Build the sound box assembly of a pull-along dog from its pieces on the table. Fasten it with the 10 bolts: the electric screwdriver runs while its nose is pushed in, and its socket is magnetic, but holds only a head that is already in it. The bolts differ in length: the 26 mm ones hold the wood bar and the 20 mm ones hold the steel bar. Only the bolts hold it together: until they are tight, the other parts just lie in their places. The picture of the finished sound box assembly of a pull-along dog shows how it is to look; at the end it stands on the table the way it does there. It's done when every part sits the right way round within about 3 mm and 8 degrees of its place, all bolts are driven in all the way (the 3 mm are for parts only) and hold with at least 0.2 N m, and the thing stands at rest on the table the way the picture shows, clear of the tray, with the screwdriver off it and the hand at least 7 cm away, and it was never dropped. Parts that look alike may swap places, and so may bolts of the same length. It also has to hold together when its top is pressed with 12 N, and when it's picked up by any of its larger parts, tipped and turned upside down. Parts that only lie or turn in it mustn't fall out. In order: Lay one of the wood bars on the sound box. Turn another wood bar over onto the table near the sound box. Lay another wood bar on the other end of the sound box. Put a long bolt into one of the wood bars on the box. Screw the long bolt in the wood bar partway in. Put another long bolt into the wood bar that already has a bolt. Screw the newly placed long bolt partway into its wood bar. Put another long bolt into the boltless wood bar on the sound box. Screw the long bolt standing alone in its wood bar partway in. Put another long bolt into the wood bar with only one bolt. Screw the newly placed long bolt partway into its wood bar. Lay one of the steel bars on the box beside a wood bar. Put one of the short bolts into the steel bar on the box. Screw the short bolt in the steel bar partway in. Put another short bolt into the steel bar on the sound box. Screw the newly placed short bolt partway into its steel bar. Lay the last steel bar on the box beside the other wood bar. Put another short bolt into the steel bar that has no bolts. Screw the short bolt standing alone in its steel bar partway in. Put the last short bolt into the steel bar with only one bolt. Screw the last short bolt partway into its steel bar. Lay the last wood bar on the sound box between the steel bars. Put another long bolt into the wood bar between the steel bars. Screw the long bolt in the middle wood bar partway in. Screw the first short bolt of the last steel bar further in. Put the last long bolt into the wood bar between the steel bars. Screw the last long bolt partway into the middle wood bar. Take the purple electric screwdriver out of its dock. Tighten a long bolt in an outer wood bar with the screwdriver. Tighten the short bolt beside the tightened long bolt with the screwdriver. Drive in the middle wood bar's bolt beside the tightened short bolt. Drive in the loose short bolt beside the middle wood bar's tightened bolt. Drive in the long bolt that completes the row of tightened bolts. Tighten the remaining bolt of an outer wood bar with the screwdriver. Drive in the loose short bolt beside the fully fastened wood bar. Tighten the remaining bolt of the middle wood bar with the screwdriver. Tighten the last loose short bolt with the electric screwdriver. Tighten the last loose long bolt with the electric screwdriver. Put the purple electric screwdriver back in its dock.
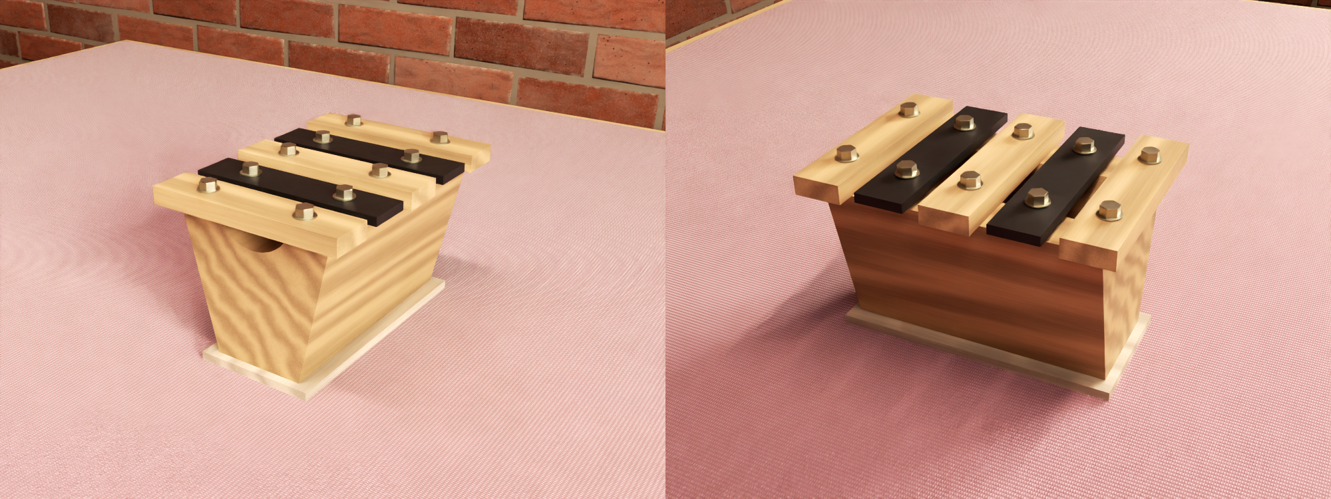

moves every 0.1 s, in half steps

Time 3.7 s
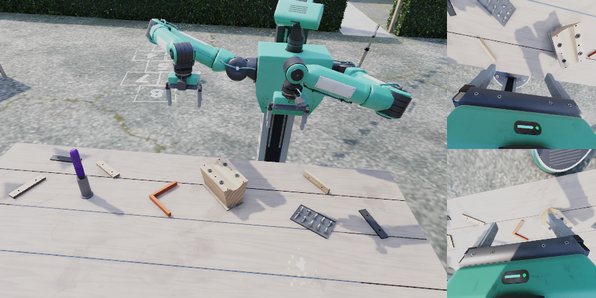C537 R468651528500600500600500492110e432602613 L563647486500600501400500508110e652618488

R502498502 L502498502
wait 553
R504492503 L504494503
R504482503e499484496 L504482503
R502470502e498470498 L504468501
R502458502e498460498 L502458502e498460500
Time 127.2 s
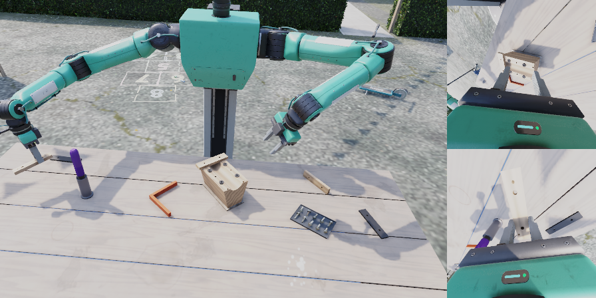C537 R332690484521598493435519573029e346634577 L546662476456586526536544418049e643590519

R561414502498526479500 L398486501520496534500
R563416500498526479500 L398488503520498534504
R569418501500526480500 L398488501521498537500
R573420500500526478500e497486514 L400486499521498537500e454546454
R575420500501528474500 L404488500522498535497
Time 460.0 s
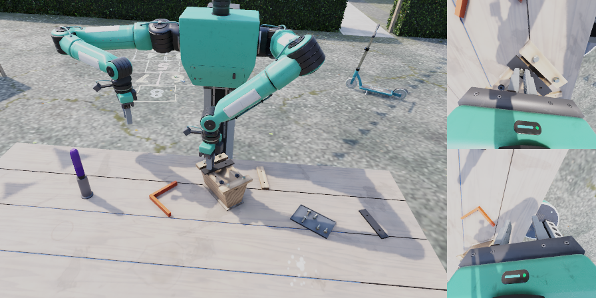C537 R411665519501600500456500590046e340605580 L496693482500600500538500593010e568579483

L502502502
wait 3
L500502502
L499502504500520500500
L499502504500558502500
L499502504500586502500
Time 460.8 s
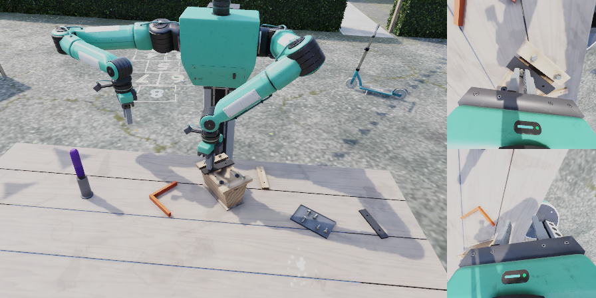C537 R411665519501600500456500590046e340605580 L496693482500600500555500584010e568579483

L501502504500594500500
L501502504500594500500
L501502504500594500500
L501502504500594500500
L502502502500596500500
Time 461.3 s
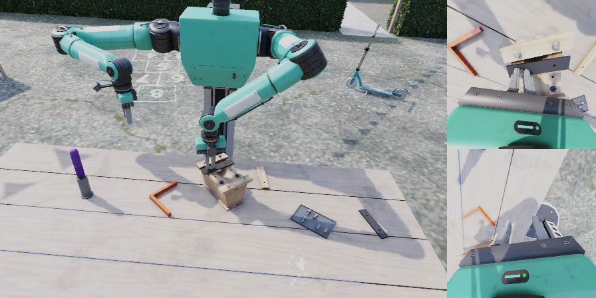C537 R411665519501600500456500590046e340605580 L496693482500600500599500511010e570582482

L502502502502594500500
L502502502502596498500
L502502502500594500500
L502502502500596500500
L504502503500594500500
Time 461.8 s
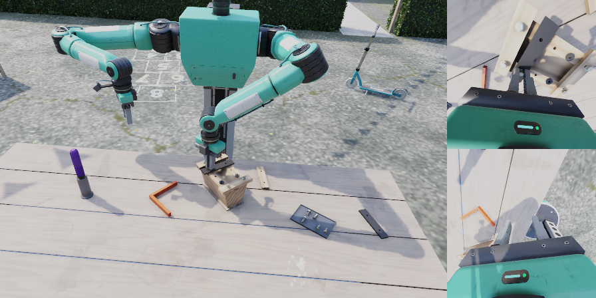C537 R411665519501600500456500590046e340605580 L496693482501600500572500430010e572585482

L504502503500594500500
L504502503500596500500
L504502503500596500500
L504502503500594500500
L504500503500594500500
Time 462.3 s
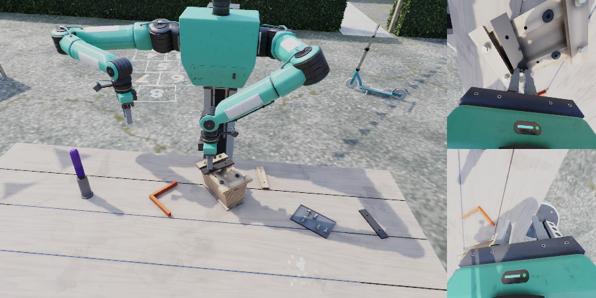C537 R411665519501600500456500590046e340605580 L496693482500600500492500400010e573587482

L504500503500594500500
L502502502500594500500
L502502502500594498500
L502504500498592500500
L502502500500594500500
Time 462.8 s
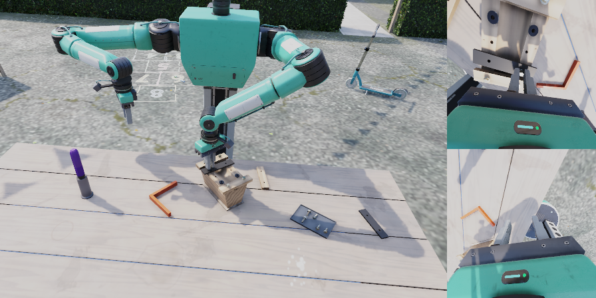C537 R411665519501600500456500590046e340605580 L496693482500600500418500443010e574588482

L504502501500594500500
L502502500500592500500
L502502500500592500500
L502502500500594500500
L502502500498594500500
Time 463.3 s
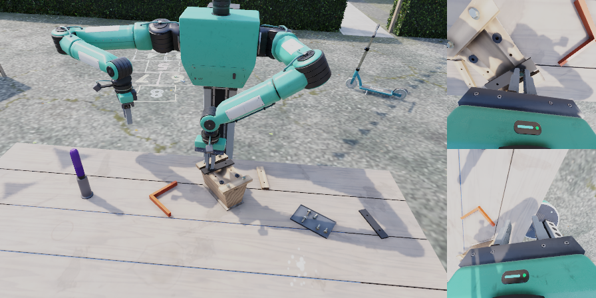C537 R411665519501600500456500590046e340605580 L496693482500600500404500527009e575589482

L502500502498594500500
L502502502500594500500
L502502502500594500500
L502502502500592500500
L502502502500578500500
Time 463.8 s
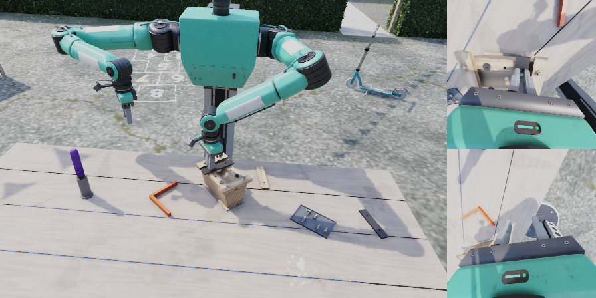C537 R411665519501600500456500590046e340605580 L496693482500600500460500592009e576590482

L502502502500544500500
hold
hold
hold
L502500502e531564500
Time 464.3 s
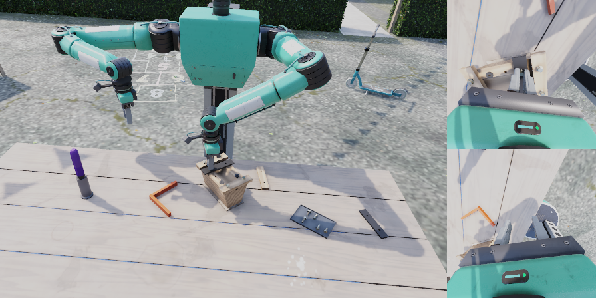C537 R411665519501600500456500590046e340605580 L496693482500600500479500598009e576590482

L502496500
L504494499
L502494500
hold
hold
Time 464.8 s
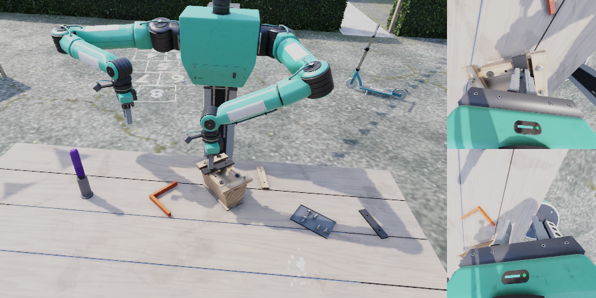C537 R411665519501600500456500590046e341604580 L496693482500600500478500598009e580597482

hold
hold
L502498502
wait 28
L502498502500500500513
hold
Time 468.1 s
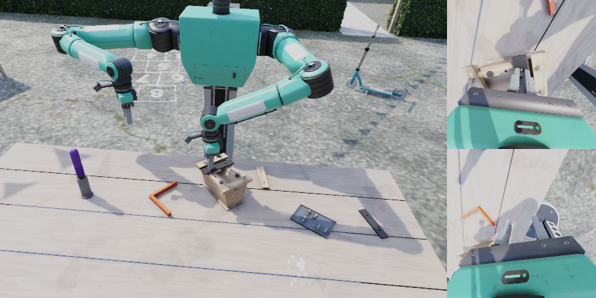C537 R411665519501600500456500590046e340604580 L496693482500600500478500598019e580597482

hold
hold
hold
hold
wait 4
L502498500500500500504
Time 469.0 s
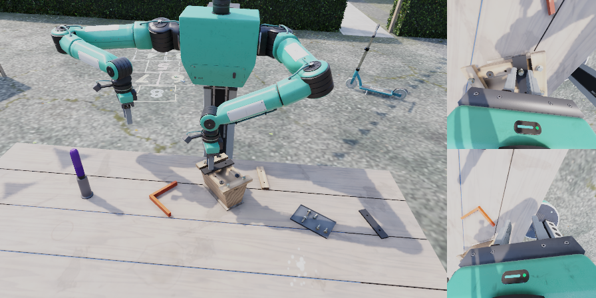C537 R411665519501600500456500590046e340604580 L496693482500600500478500598025e580597482

L502500502
L502502502500490500500
L502502502500450500500
L502500502498412502500
L502498502498396502500
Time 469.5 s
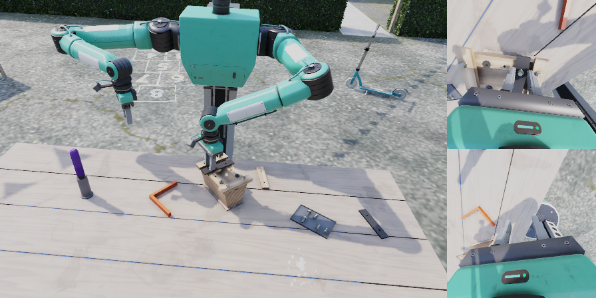C537 R411665519501600500456500590046e340604580 L496693482500600500438500579026e580599482

L504498503500390500500
L504498503502390500500e502508500
L502498502500392500500
L502498500500394500500
L502500502500392502500
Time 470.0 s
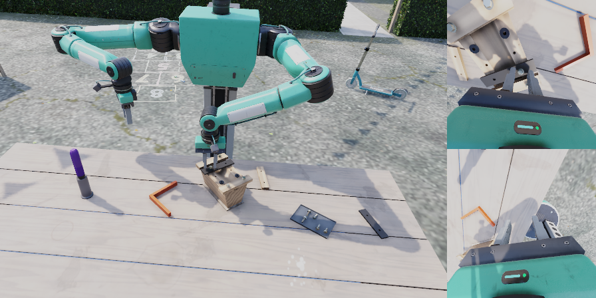C537 R411665519501600500456500590046e340604580 L496693482501600500401501488026e581602482

L502500502500392502500
L502498502500392500500e500510500
Re501500496 L502498500500390500500
L502498502500392500500
L502498502500392500500
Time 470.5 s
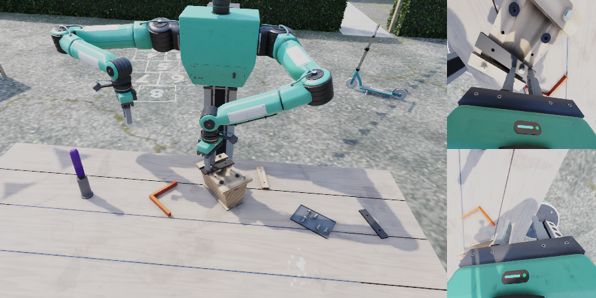C537 R411665519501600500456500590046e340604580 L496693483501600501459501409026e582604482

L502500502500392500500
L502496502500392500500
L502498502500392500500
L500498502498392500500
L502500500498392500500
